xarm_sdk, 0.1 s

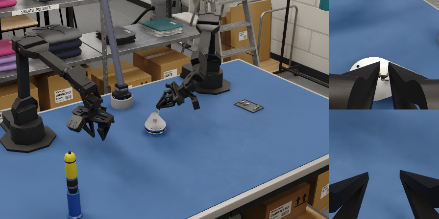R 418 -342 141, -8 16 -98, 91 41 0, 40. L 279 15 104, -39 -65 -65, -87 50 2, 10. Camera 1790 -1032 1016, -73 52 -45, 58 82 1
right.set_servo_cartesian([417.7, -341.9, 140.7, -179.8, -10.4, 114.2])
right.set_gripper_position(520)
left.set_servo_cartesian([279.4, 15.0, 103.6, 178.0, -49.5, -118.2])
left.set_gripper_position(133)

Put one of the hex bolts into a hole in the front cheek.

right.set_servo_cartesian([417.5, -341.9, 140.8, -179.9, -10.3, 114.3])
left.set_servo_cartesian([277.1, 3.8, 88.1, 179.2, -51.3, -119.6])
left.set_gripper_position(77)
